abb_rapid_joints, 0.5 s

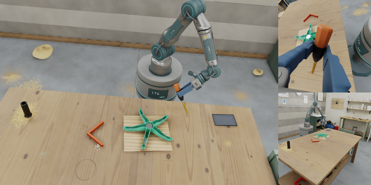R joints -47 19 129 -43 69 8, 357 113 185, 20 -73 -65, -88 16 -45, 31. Torso joints 110. Base. Camera 1503 -129 1283, -71 -1 -70, -6 100 6
MoveAbsJ [-46.7,19.2,129.0,-43.2,69.4,7.8], vmax, fine, tool0;
g_MoveTo 31.0;
Set_torso [110.0];
Set_base [0.0,0.0,0.0];

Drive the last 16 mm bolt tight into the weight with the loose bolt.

MoveAbsJ [-42.0,21.3,130.2,-55.6,76.5,-6.3], vmax, fine, tool0;
g_MoveTo 21.8;
Set_base [0.0,0.2,0.0];
